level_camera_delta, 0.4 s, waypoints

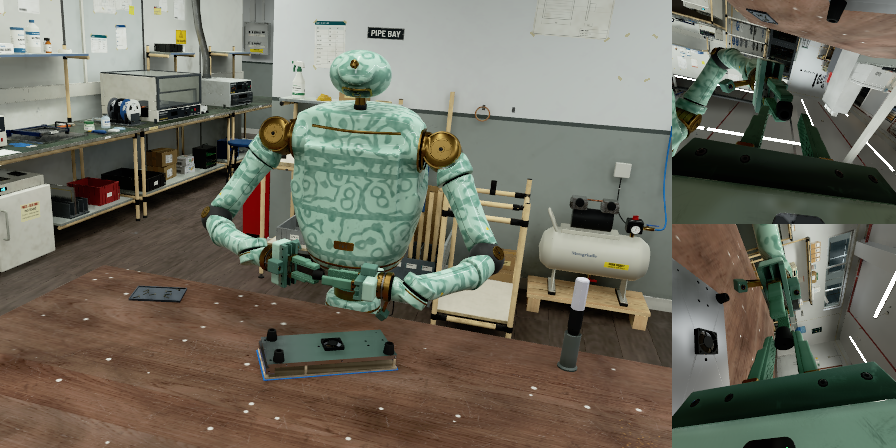R -26 550 1405, 78 0 -63, 0 -100 0, 26. L 15 551 1388, -96 -1 28, -28 0 -96, 41. Base. Camera 1515, 2 29 96, 100 -5 0

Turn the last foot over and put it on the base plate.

R500500500500500500494 L484500504500501500507 B500500500
